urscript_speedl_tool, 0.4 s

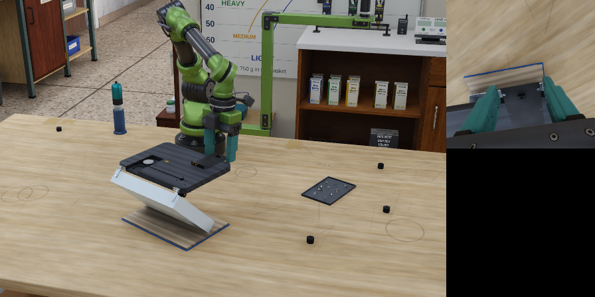R -14 663 1484, -5 100 -6, 76 0 -66, 63. Camera 840, 0 40 92, 100 1 0

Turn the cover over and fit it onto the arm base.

speedl(in_tool([0.002, 0.000, 0.002, 0.00, -1.04, -0.01]), a=5)
rq_move(84)
